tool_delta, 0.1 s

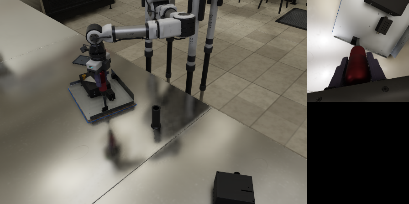R -229 671 940, -1 100 0, 39 1 92, 36. Base. Camera 856, 0 64 77, 100 0 0

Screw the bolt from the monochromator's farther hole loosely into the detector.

R500500502500500500465 B500500500
